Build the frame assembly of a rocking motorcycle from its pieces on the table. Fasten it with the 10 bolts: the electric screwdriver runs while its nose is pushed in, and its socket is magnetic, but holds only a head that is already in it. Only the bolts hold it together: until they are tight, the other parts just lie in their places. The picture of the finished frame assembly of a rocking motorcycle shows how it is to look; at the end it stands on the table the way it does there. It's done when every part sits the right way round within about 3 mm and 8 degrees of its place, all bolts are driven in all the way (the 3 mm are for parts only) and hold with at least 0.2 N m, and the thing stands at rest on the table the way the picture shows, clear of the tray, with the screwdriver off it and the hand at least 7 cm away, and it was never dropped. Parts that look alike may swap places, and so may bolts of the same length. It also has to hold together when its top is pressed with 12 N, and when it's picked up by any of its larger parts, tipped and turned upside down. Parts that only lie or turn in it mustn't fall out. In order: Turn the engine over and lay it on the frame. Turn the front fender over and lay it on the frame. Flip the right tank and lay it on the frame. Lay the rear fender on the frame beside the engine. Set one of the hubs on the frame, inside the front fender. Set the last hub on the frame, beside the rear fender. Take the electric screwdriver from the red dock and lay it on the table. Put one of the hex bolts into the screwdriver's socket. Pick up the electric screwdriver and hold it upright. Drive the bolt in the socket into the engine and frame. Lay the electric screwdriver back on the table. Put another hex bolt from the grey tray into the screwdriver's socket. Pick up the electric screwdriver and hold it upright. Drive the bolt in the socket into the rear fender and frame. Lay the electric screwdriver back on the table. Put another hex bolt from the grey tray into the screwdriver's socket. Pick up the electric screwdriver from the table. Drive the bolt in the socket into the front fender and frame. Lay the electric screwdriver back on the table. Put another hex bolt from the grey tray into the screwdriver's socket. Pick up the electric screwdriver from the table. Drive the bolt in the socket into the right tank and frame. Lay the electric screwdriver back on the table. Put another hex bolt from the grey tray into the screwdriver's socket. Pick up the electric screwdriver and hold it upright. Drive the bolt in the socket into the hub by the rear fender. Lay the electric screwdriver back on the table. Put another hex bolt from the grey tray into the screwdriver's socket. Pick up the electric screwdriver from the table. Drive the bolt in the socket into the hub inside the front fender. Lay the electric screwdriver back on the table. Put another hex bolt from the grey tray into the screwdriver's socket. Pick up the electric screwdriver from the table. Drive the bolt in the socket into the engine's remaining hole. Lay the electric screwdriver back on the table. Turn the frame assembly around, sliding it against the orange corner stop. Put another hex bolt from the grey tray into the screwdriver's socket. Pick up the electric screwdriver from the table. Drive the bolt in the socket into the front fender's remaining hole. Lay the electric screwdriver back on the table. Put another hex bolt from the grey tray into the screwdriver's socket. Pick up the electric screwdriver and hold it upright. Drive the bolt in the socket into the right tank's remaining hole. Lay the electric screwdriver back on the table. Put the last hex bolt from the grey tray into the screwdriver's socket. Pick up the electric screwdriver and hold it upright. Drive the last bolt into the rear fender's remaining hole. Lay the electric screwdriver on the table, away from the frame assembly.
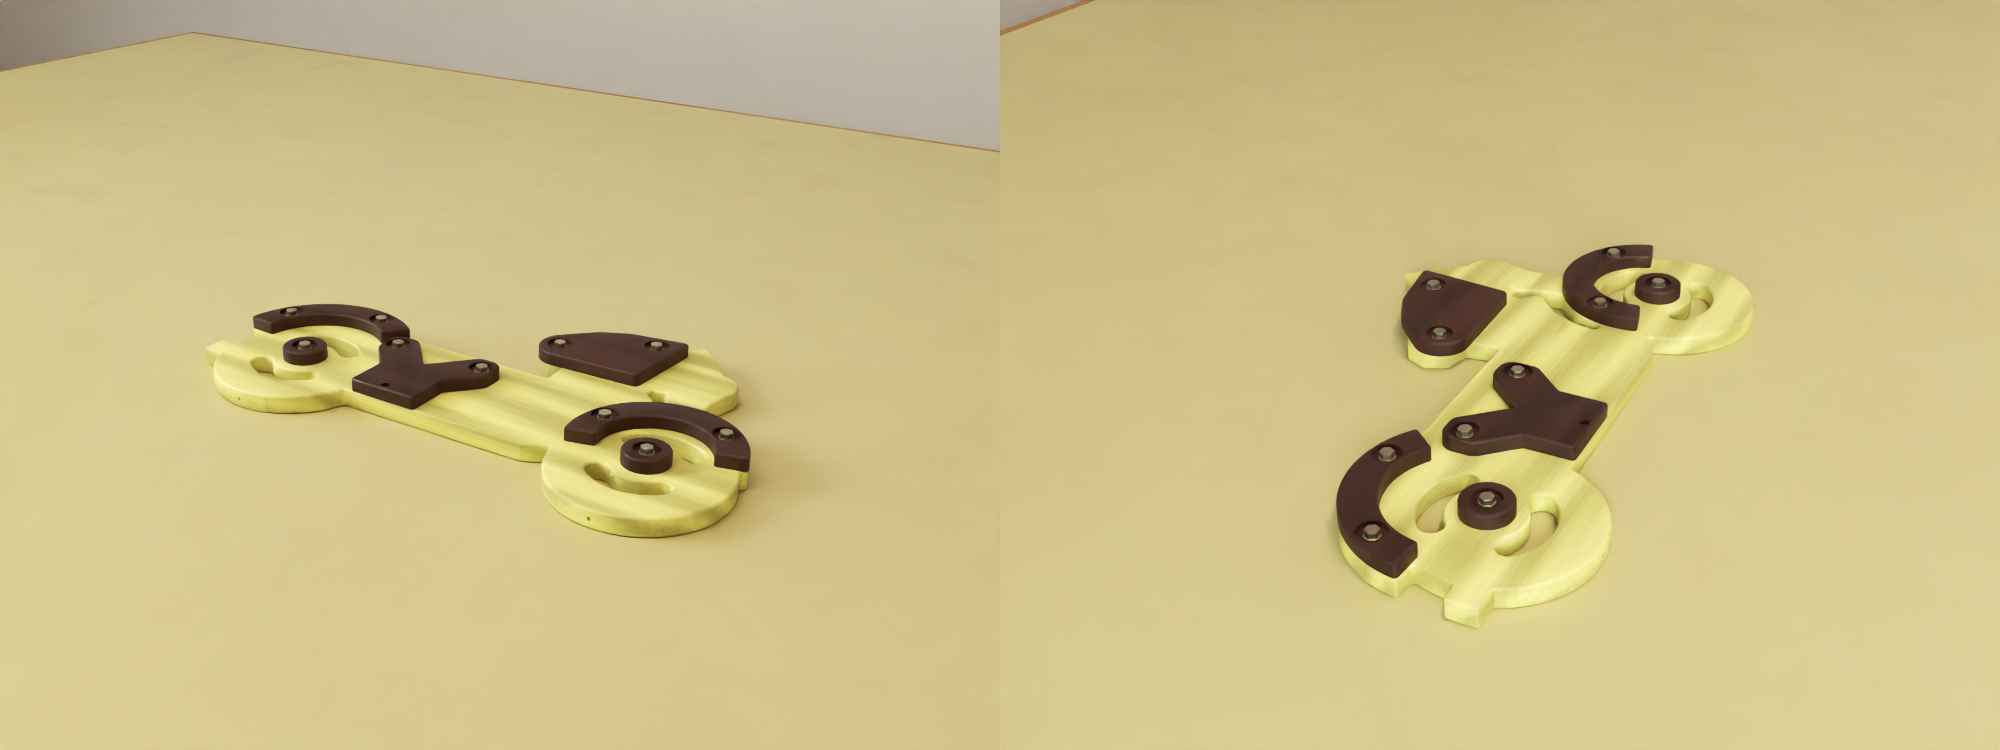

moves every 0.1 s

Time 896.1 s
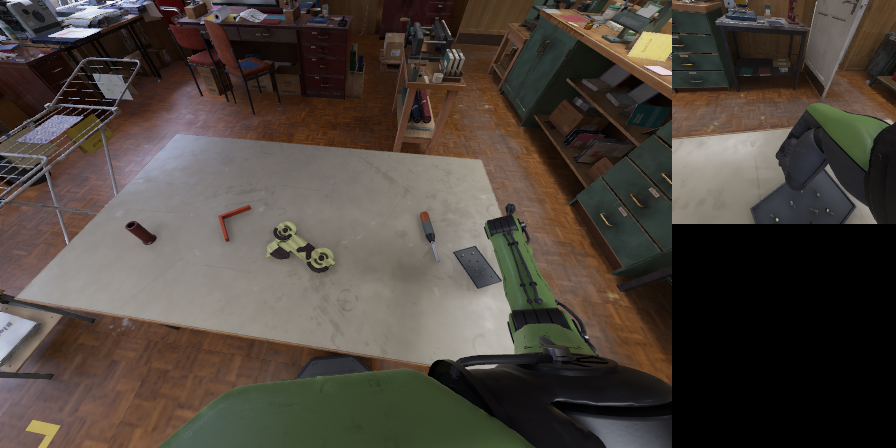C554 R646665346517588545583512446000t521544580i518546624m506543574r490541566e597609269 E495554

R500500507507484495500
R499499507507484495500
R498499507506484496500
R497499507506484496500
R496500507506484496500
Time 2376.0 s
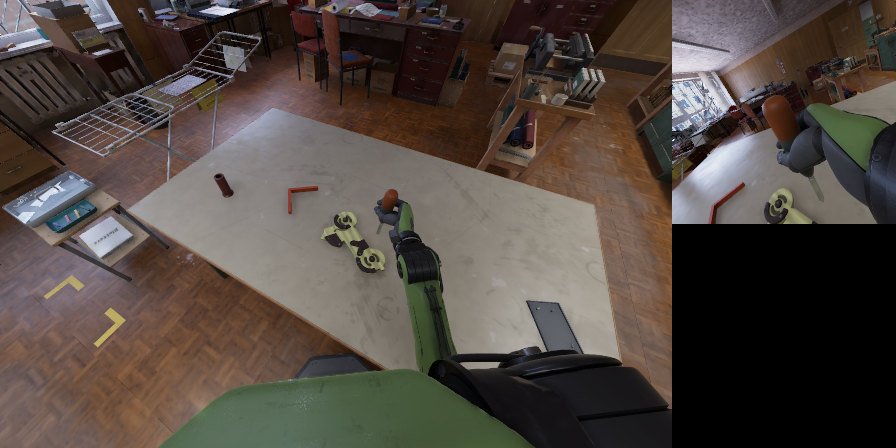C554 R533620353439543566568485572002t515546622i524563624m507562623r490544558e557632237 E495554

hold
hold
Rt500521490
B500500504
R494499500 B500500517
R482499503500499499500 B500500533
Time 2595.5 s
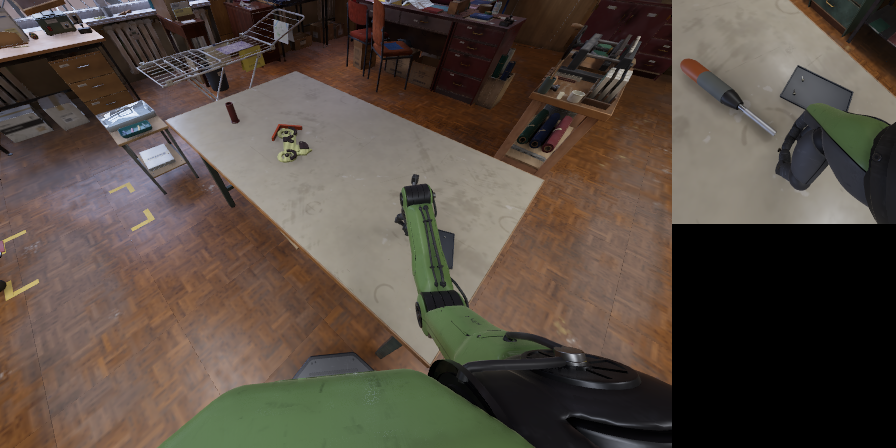C554 R560659368462583541582550472000t518541606i519553607m507545564r490543557e559621283 E495554

R508514497497516501500
R508515500497512501500
R508512504498507500500
R506507505499504500500
hold
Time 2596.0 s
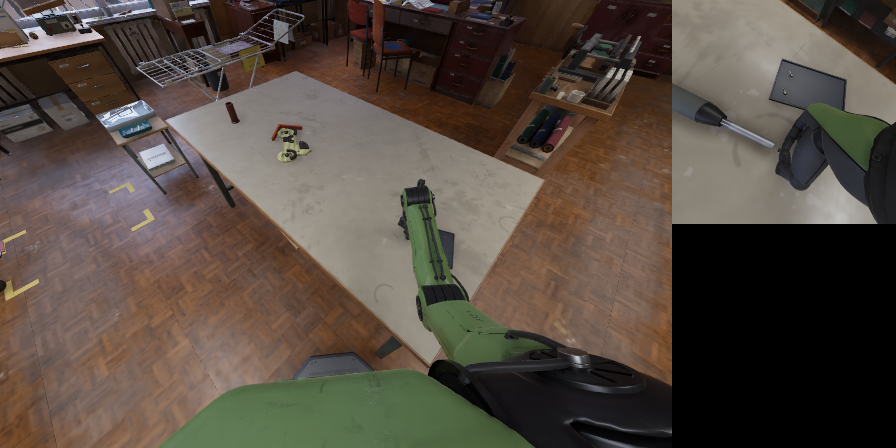C554 R564665368469584544574550455000t518541606i519553607m507545564r490543557e559619285 E495554

hold
R500499500
hold
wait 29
Ri501496498
hold
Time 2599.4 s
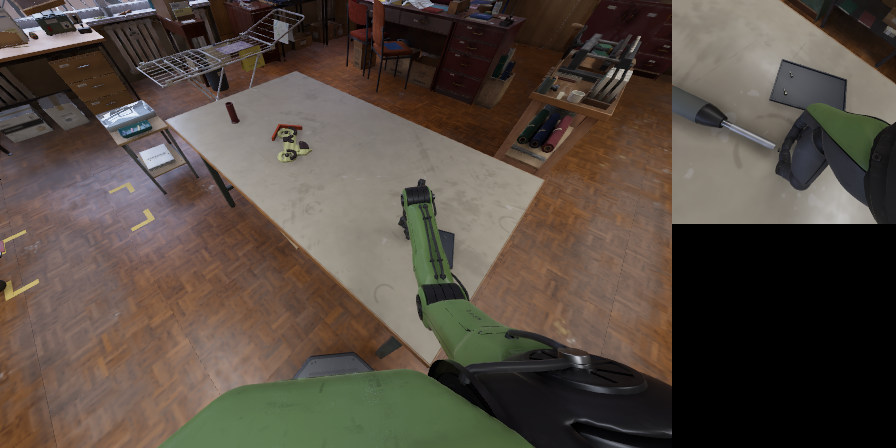C554 R564665369469584544574550455000t518540606i519553607m507545564r490543557e559619286 E495554

hold
Ri500497498
Rt500503499
hold
hold
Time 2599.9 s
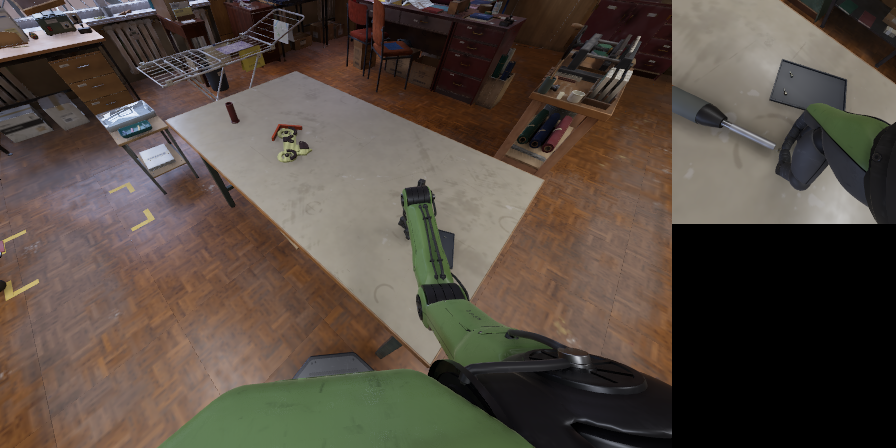C554 R564665369469584544574550455000t518540606i519553607m507545564r490543557e559619286 E495554

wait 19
R500500501
R501501502
R502501503
R502500503
R502499502
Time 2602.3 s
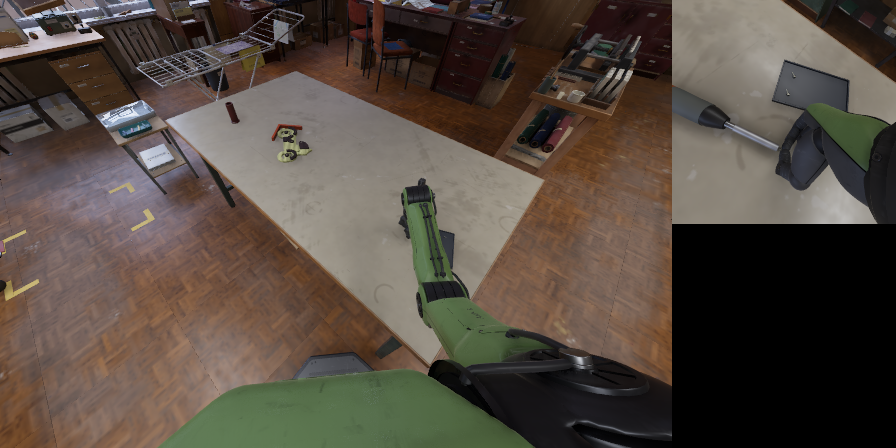C554 R565665370469584544574550455000t518540606i519553607m507545564r490543557e559619287 E495554

R501500502
R501500502
R502500503
hold
R502500502
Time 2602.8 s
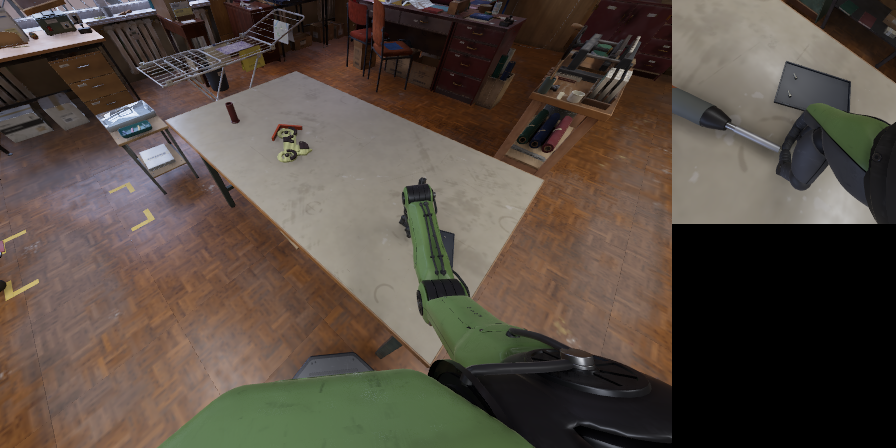C554 R566665371469585544574550455000t517541606i519553607m507545564r490543557e559618288 E495554

hold
hold
hold
hold
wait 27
Rt502502499
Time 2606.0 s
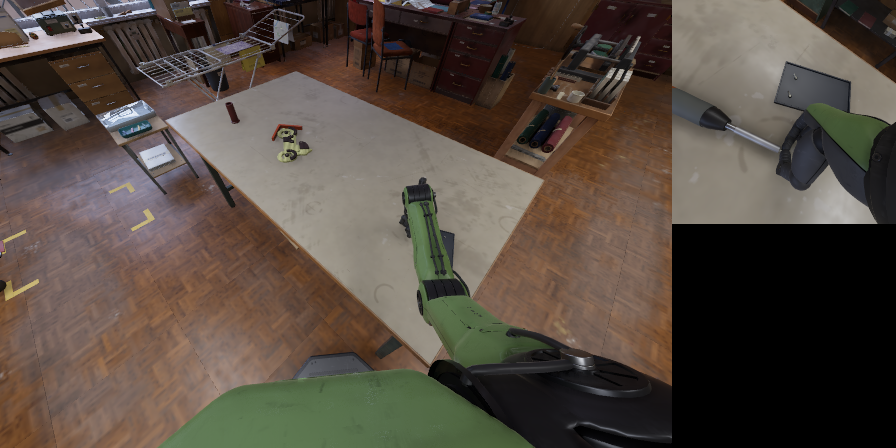C554 R566665371469585544574550455000t517541606i519553607m507545564r490543557e560618288 E495554

hold
R500500501
R500499500501499500500
R499499499
R499499497t501503499
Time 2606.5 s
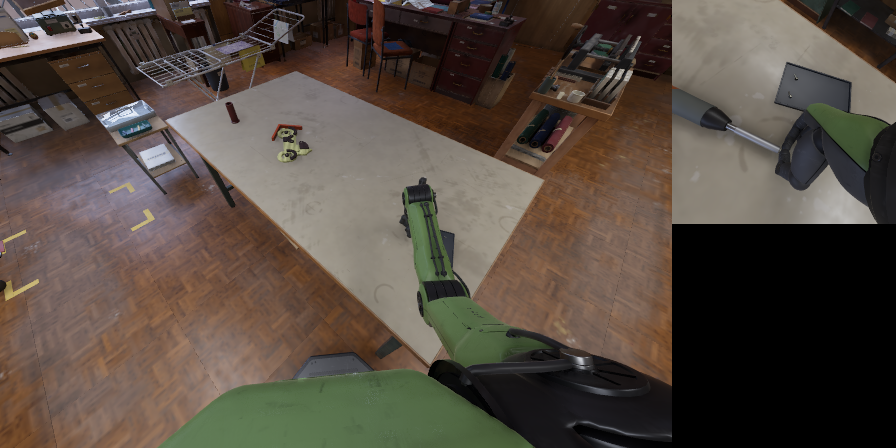C554 R566665371469584544574550456000t518540606i519553607m507545564r490543557e560618287 E495554

R498500496
R498500497500499500500
R498499498
hold
hold
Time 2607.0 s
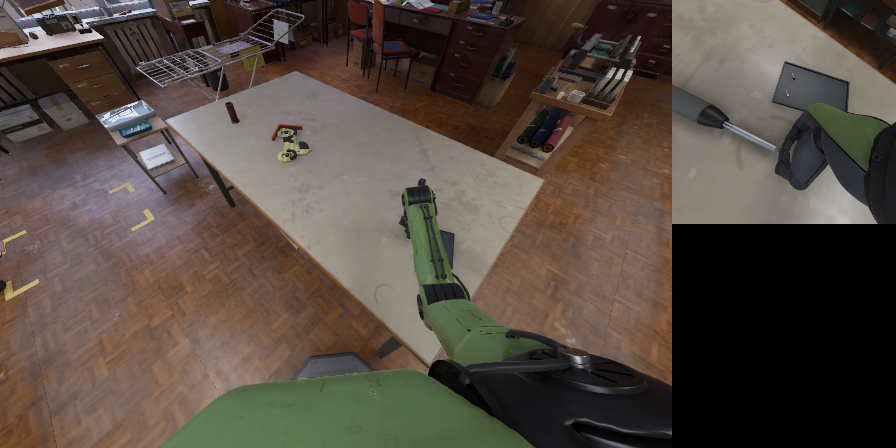C554 R565665369469584544575550457000t519540606i519553607m507545564r490543557e560619286 E495554

hold
hold
R500500500
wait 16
Rt499503499
hold
hold
hold
hold
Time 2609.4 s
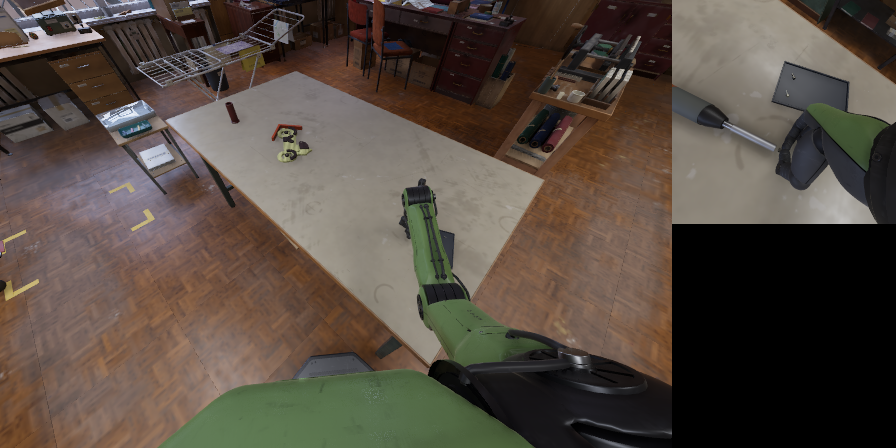C554 R565665369469584544575550457000t518541606i519553607m507545564r490543557e560619286 E495554

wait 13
Rt500503498
hold
hold
hold
hold
hold
hold
hold
hold
hold
hold
hold
hold
R500501501
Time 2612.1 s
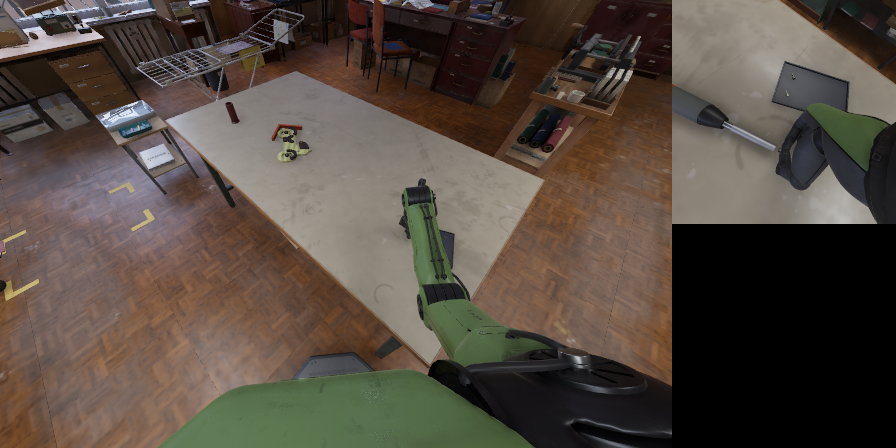C554 R565665369469584544575550457000t518541606i519553607m507545564r490543557e560619286 E495554

R501502502
R501501503
R501500504
hold
R501500501
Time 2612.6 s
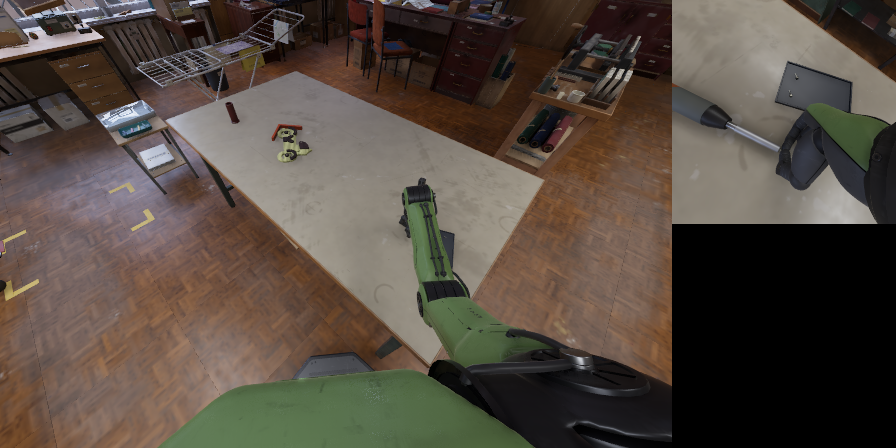C554 R565665371469584544575550457000t518541606i519553607m507545564r490543557e559618287 E495554

R501499501
R502499503
hold
hold
hold
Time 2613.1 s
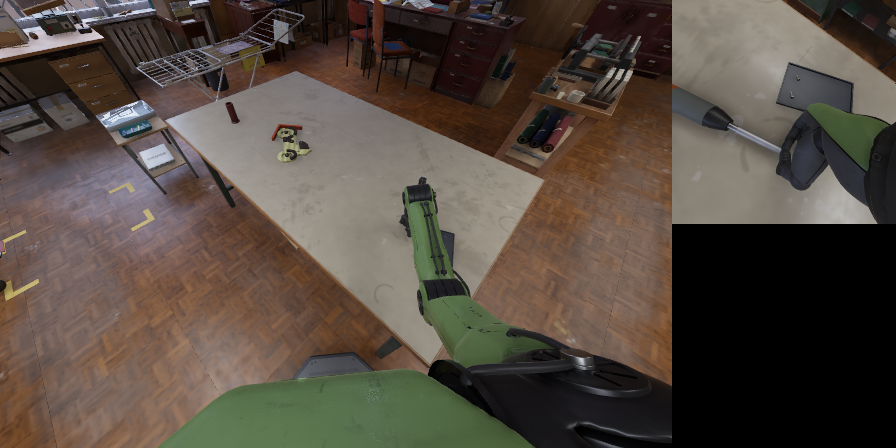C554 R566665371469584544575550457000t517541606i519554607m507545564r490543557e560618288 E495554

hold
hold
hold
hold
hold
hold
hold
Rt501503499
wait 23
Rt501502499i501498499
Rt500501500i500499500
R500497500t500499500i500501500
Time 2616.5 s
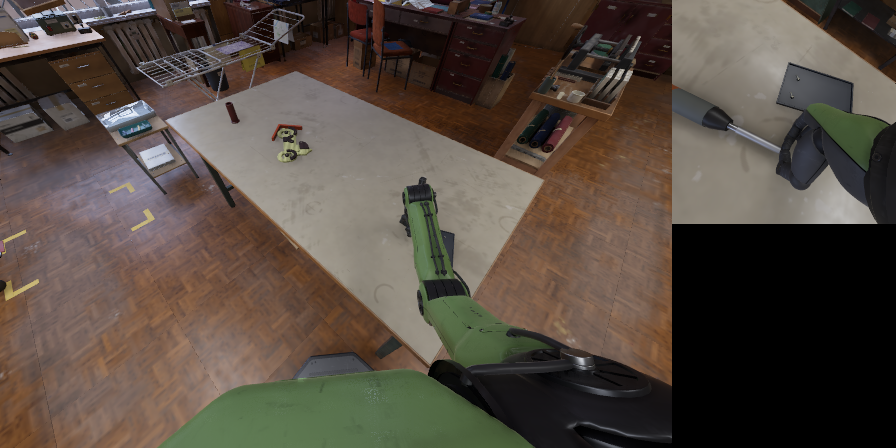C554 R566665371469584544575550457000t517541606i519554608m507545564r490543557e560618288 E495554

R500492500t500497500i500503500
R500485500t500495500i500504499
R500478500t500493501i499507500m500499503r500499503
R500474500500500499500t500494501m500499507r500498506
R500473500t500496500m500499507r500498506
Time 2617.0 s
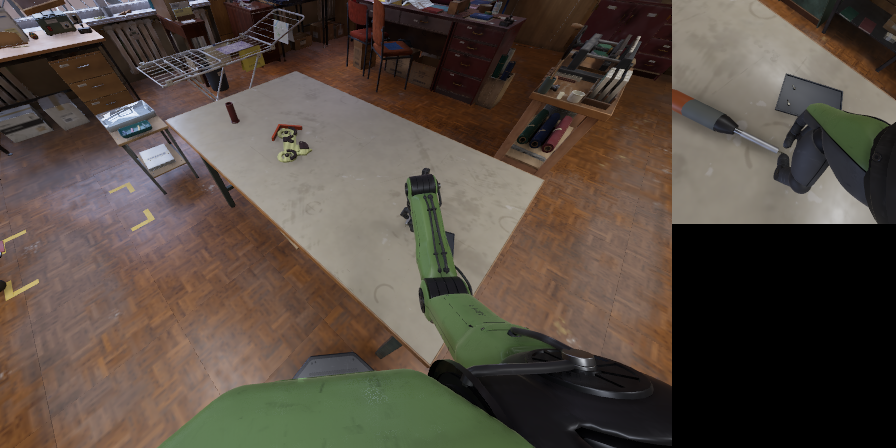C554 R566655371470584544575550457005t517533607i518561608m507544569r490541561e560617289 E495554

R500478500m500500506r500499505
R499488500m500500504r500499504
R499497500
hold
hold
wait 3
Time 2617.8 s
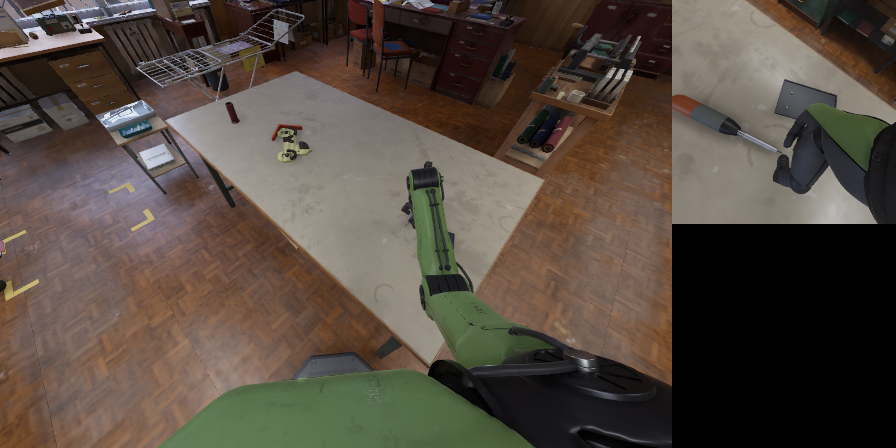C554 R566651371470585544575549457006t517532606i518562608m507543574r490540566e561616290 E495554

hold
hold
hold
hold
hold
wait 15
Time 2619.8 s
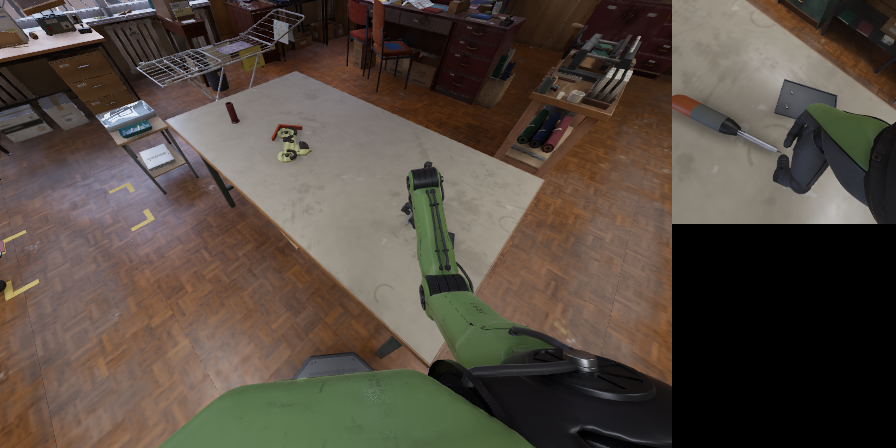C554 R566651371470585544575549457006t517532606i518562608m507543574r490540566e561616290 E495554

hold
hold
hold
hold
hold
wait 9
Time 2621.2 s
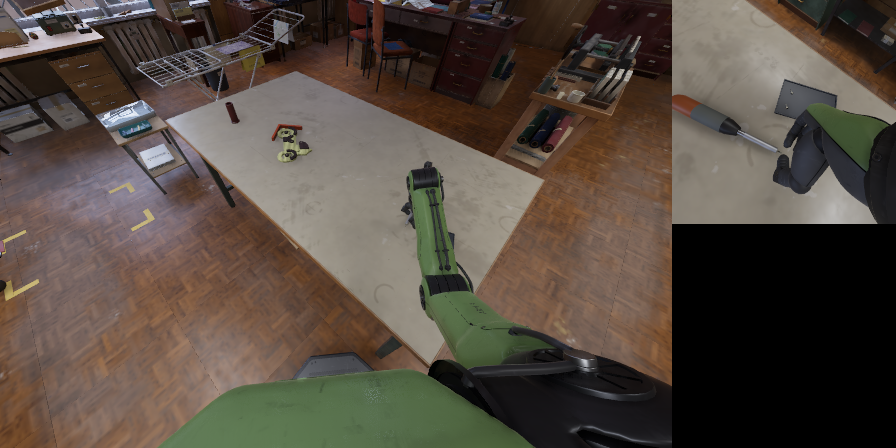C554 R566651371470585544575549457006t517532606i518562608m507543574r490540566e561616290 E495554

hold
hold
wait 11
R500499500
R500495500
R500491500
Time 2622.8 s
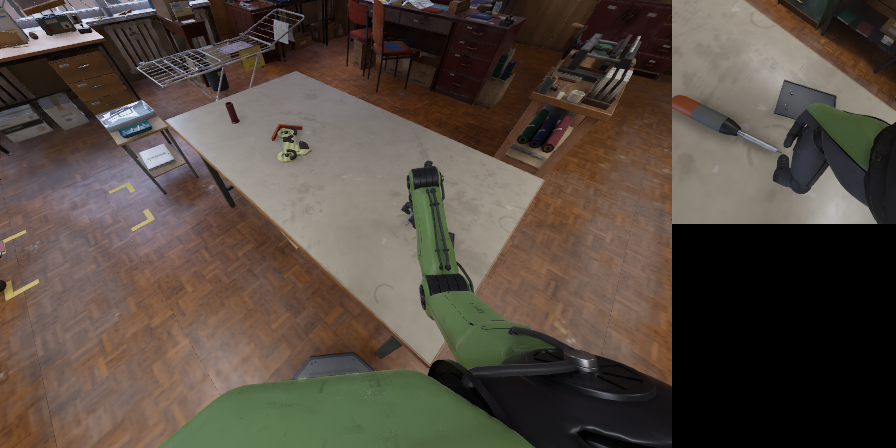C554 R566649371470585544575549457006t517532606i518562608m507543574r490540566e561616290 E495554

R500488500
R500487501
hold
R500497500
hold
hold
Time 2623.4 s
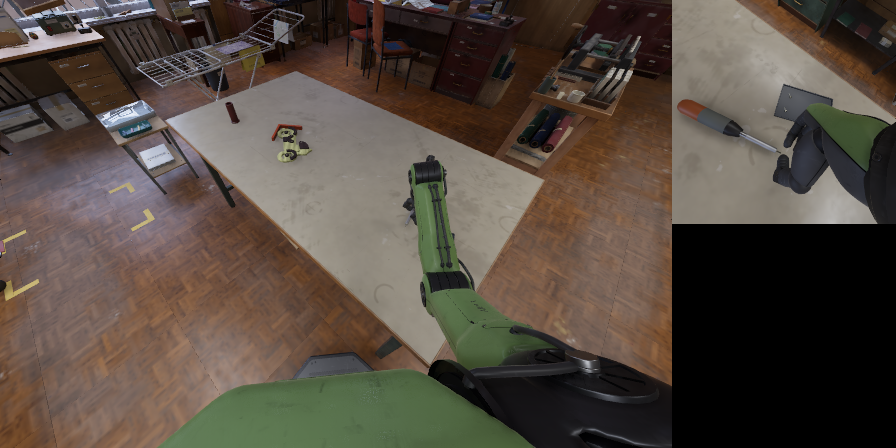C554 R566645371470585544576549457006t517532606i518562608m507543574r490540566e561615291 E495554

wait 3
Rt500496505i499505506m499500505
Rt501487514i500519516m498504523
Rt501471518i502534517m498526544
Rt498463511i504533509m500551544
Rt499472503m501558526
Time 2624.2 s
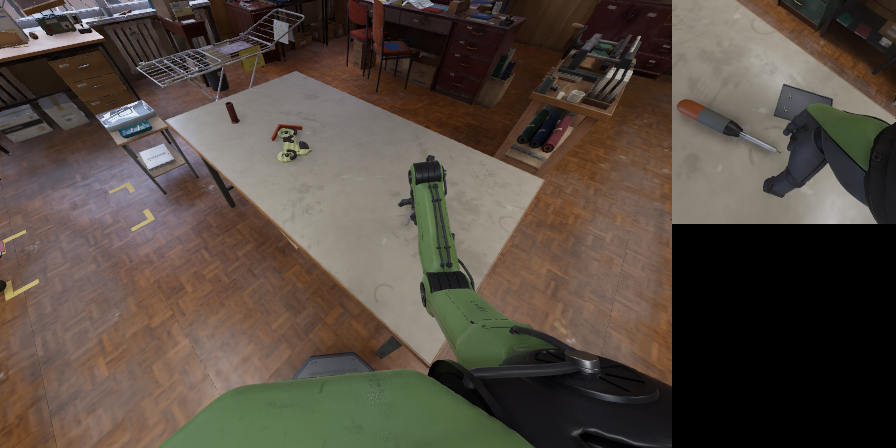C554 R566645371470585544576549457076t517498625i520600626m505579624r490540566e561615291 E495554

Rt497485499i504510498m501533507
Rt498493499m501517500
hold
hold
hold
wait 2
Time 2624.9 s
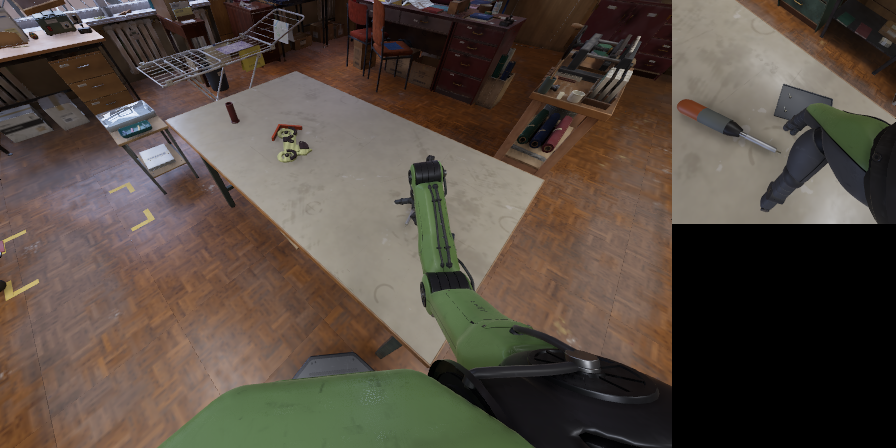C554 R566645371470585544576549457096t515488623i523605625m506606626r490540566e561615291 E495554

hold
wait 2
B500500503
R496500502 B500500511
R488500505501497502500 B500500525
R479499509501495503500 B500500540
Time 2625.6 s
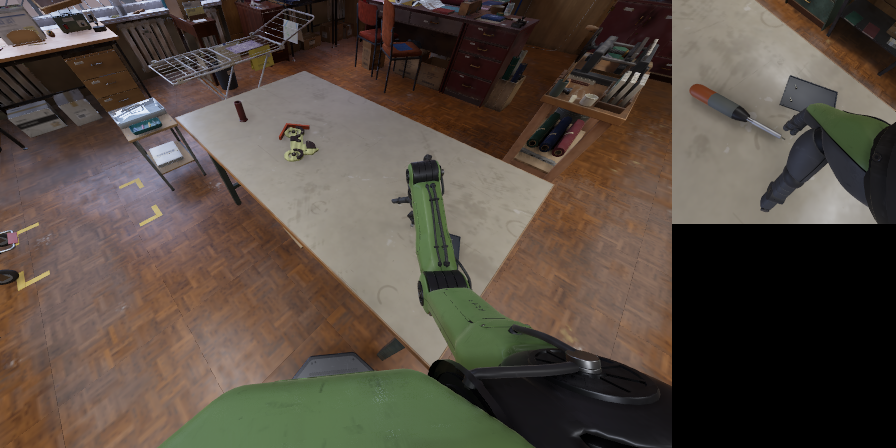C554 R562645373467584544576551459096t515488623i523605625m506606626r490540566e560615291 E495554

R474499510500494504500 B500500553
R472499510500493504500 B500500563
R475500509501494504500 B500500570
R479500507501495503500 B500500575
R485499505500496502500 B500500577
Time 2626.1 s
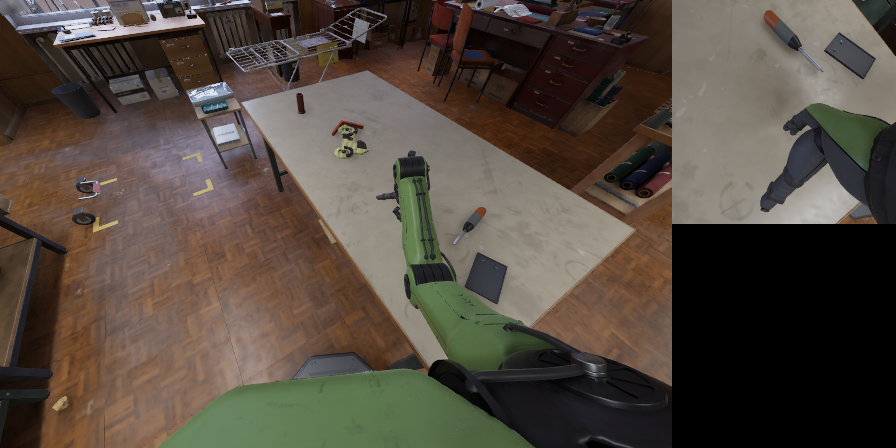C554 R550645377458581540576556467096t515488623i523605625m506606626r490540566e555614294 E495554

R490499503 B500500577
B500500573
R502500499 B500500566
R509500497500502499500 B500500557
R516500494500504498500 B500500546
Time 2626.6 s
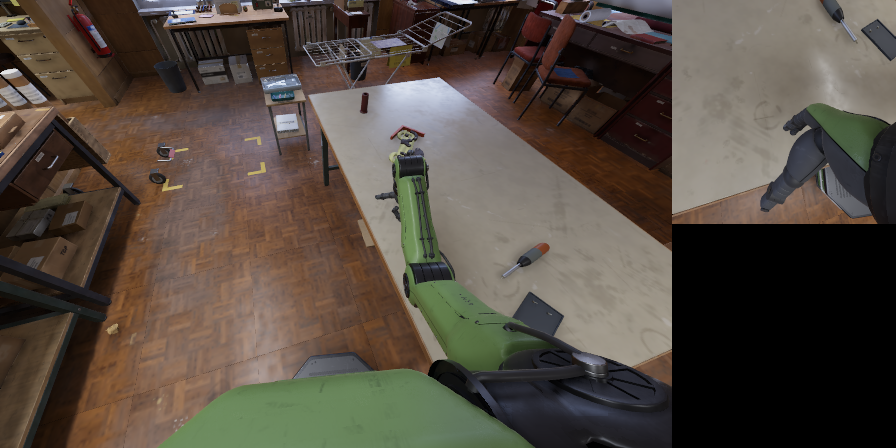C554 R551645377458582540576555466096t515488623i523605625m506606626r490540566e554613295 E495554

R521500492500505497500 B500500533
R525500491500506496500 B500500519
R527500490500507496500 B501500507
R526501489499507496500 B506500500
R520500492499505497500 B514500498
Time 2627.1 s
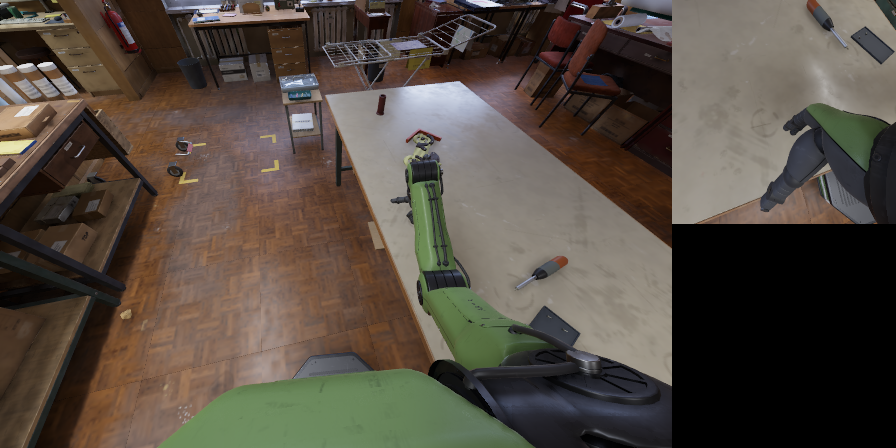C554 R564645373469584544576550458096t515488623i523605625m506606626r490540566e559615292 E495554

R511501497500503498500 B523500499
R505502500 B531500500
B539500500
B546500499
B552500499
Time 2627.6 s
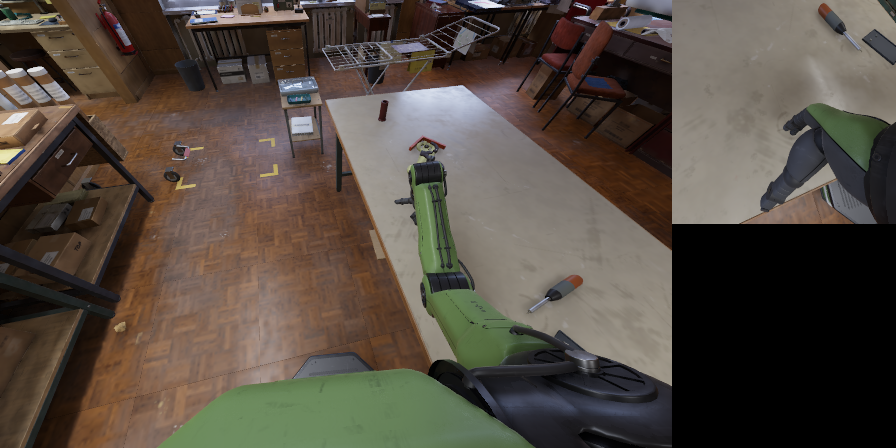C554 R566645372471584545575549457096t515488623i523605625m506606626r490540566e561615291 E495554

B557500500
B562500500
B566500500
B570500499
B573500500
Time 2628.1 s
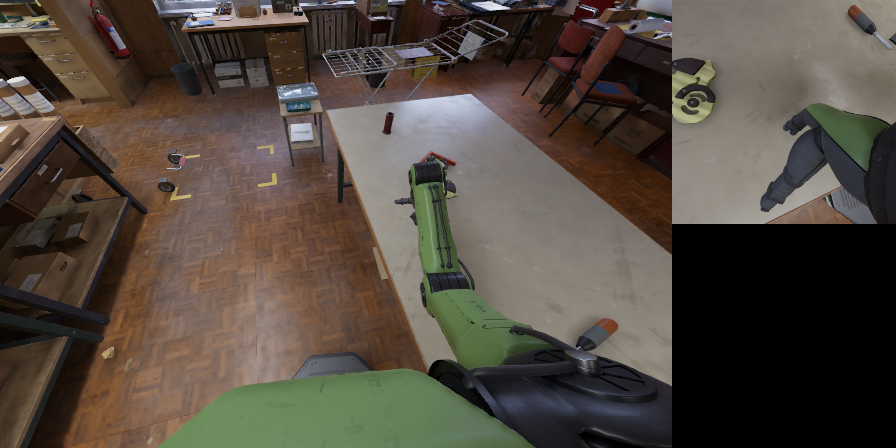C554 R566645372471584545575549457096t515488623i523605625m506606626r490540566e562615287 E495554

B574500500
B574500500
B573500499
B572500499
B570500499
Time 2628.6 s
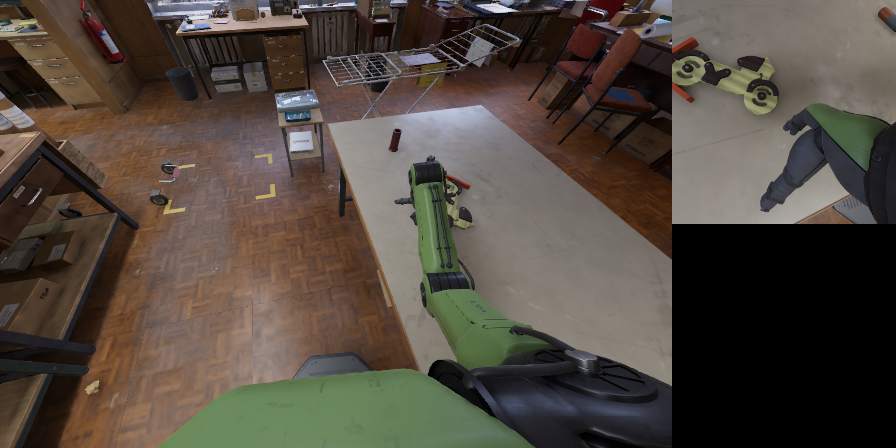C554 R566645371470585545575549457096t515488623i523605625m506606626r490540566e562615287 E495554

B567500500
B562500500
B557500500
B552500500
B545500500
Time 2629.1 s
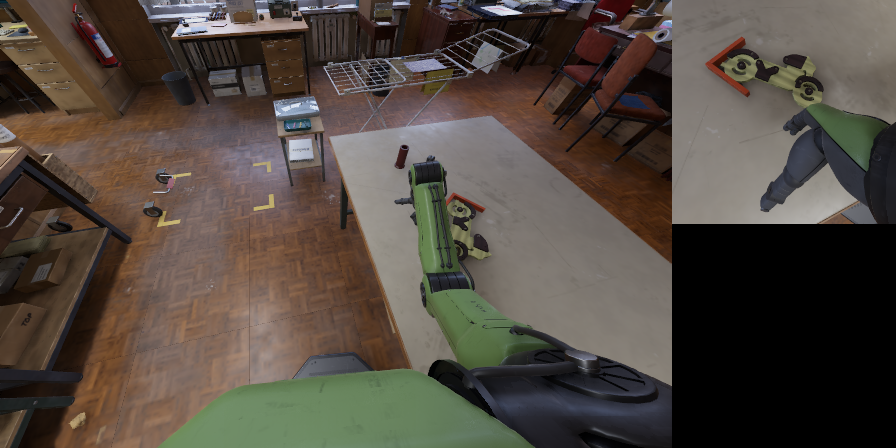C554 R566645371470585544575549457096t515488623i523605625m506606626r490540566e561615288 E495554

B539500500
B531500499
B523500499
B514500500
hold
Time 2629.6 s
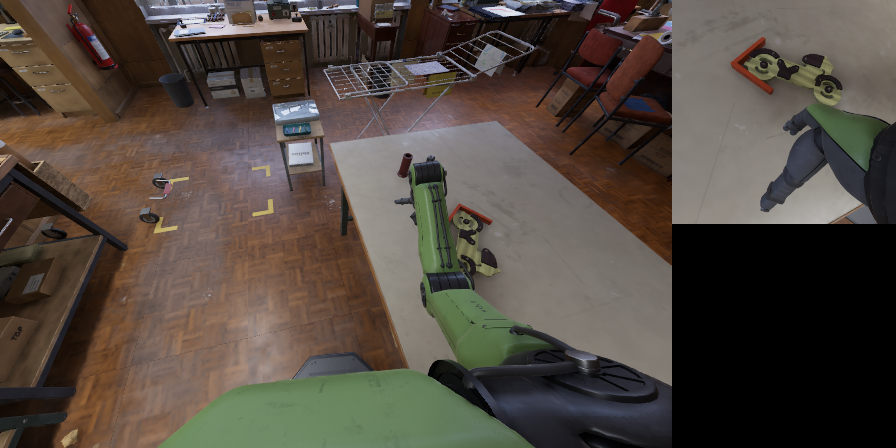C554 R566646371470585544575549457096t515488623i523605625m506606626r490540566e561615290 E495554

R501499498500500500500 B501500495
R505499497500501499500 B500500486
R512500494500503498500 B500500474
R518501492499505497500 B500500463
R521500490499506497500 B500500453
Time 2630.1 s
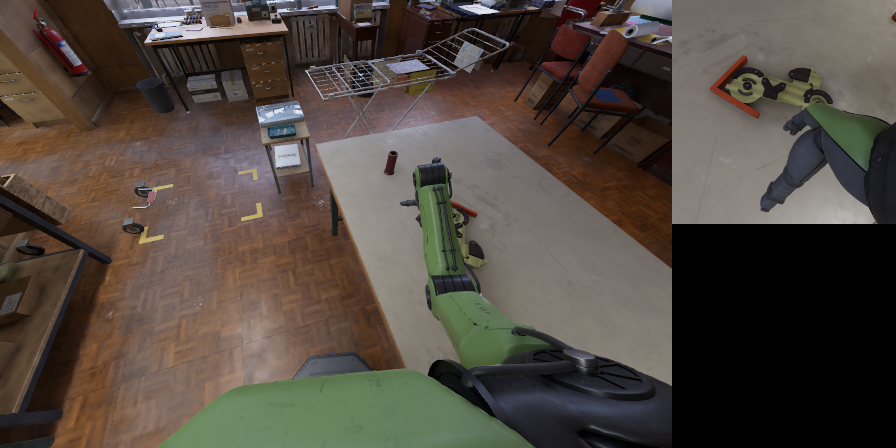C554 R572646369475586545575546452096t515488623i523605625m506606626r490540566e563616290 E495554

R521500490500506496500 B500500443
R520501490500505496500 B500500435
R518500491499504497500 B500500429
R514500492499504497500 B500500424
R512501494500503498500 B500500420
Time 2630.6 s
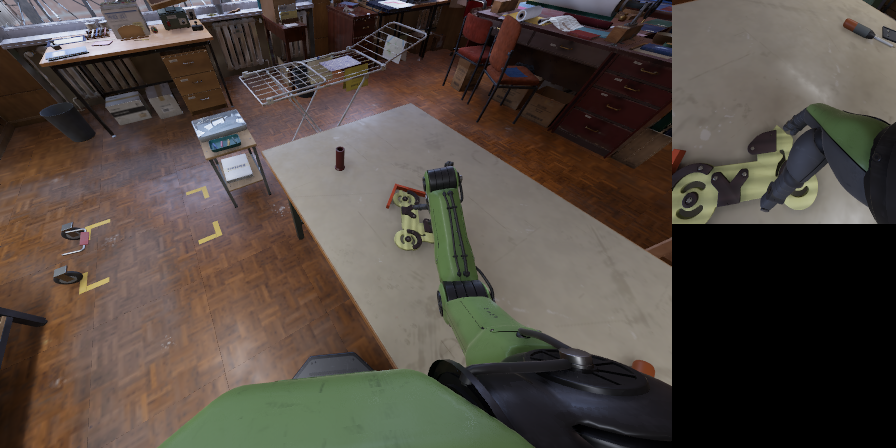C554 R581646365484587546573542446096t515488623i523605625m506606626r490540566e567616288 E495554

R509501494500503498500 B500500418
R507500496 B500500417
R504499498 B500500418
R501499500 B500500422
R497499501 B500500426
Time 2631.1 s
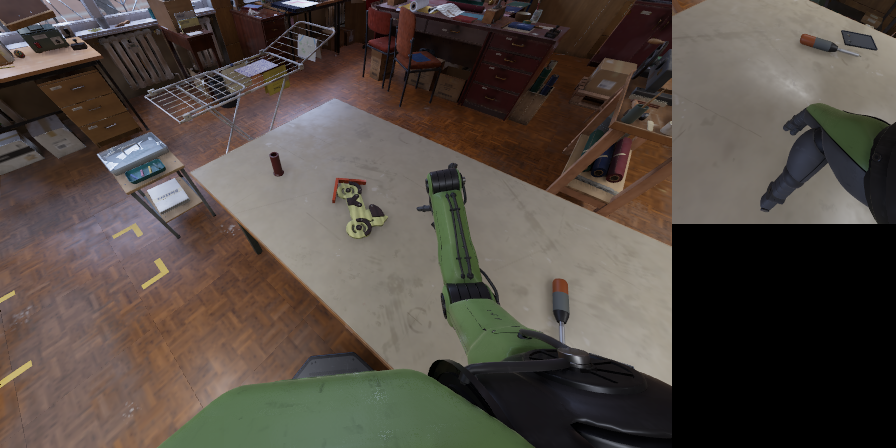C554 R583646364486587546572541444096t515488623i523605625m506606626r490540566e569616287 E495554

R493499503500498501500 B500500432
R491499505500497502500 B500500439
R488500506500497502500 B500500447
R486500507501496502500 B500500457
R483500508501496503500 B500500467
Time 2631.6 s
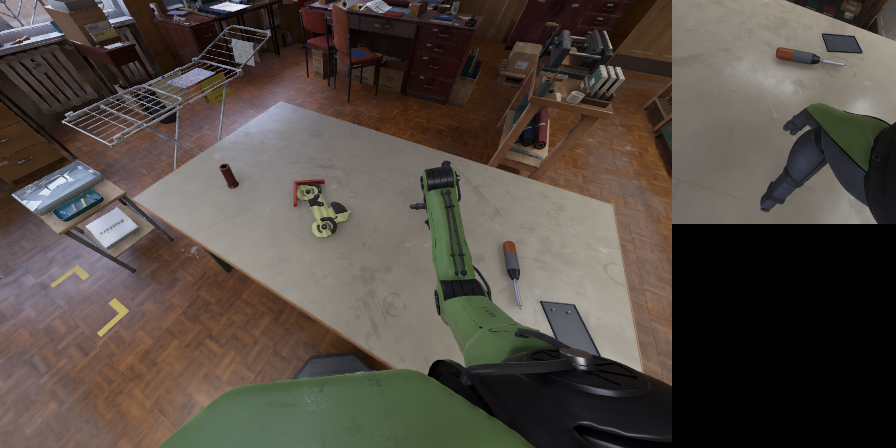C554 R577646366481587546574544449096t515488623i523605625m506606626r490540566e567616288 E495554

R481499509500495503500 B500500479
R478499510500494504500 B500500490
R478499511501494504500
R481499509501496503500
R487499505500497502500
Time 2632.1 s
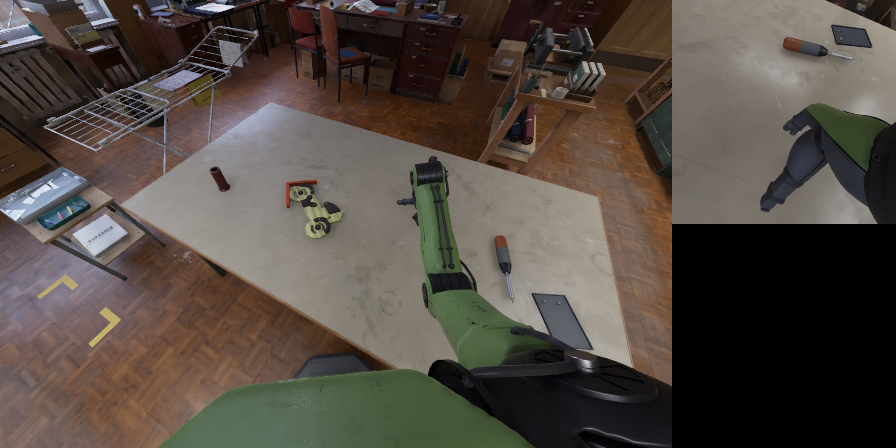C554 R567645371471585545575549456096t515488623i523605625m506606626r490540566e562615290 E495554

R493499503500498501500
R497500501
hold
hold
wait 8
Rt500505501i500498500m500498499
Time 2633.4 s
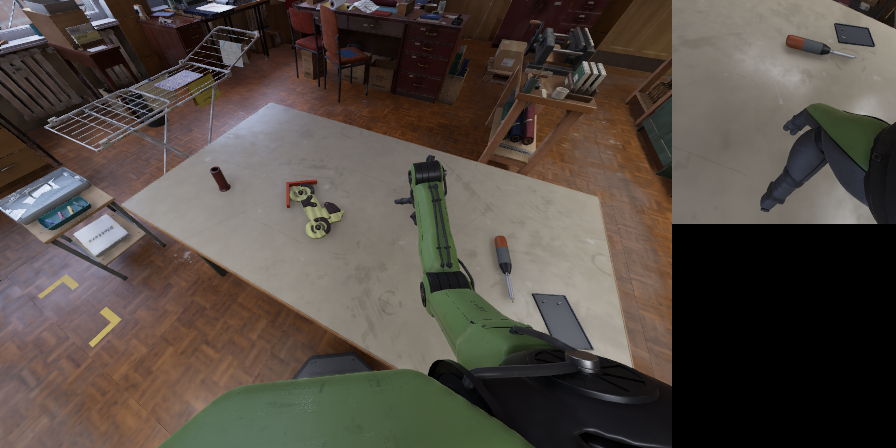C554 R566645371470585544576549457096t515488623i523605625m506606626r490540566e561615291 E495554

R507502498499499499500t500514502i500490501m500490500
R518504496498498497500t500516501i501489500m500489499
R531506492496497494500t500513500i501492499m500488500
R540507489495495493500t500510500i500492499m500488500
R545508487494495492500t500506500i500489500m500488500
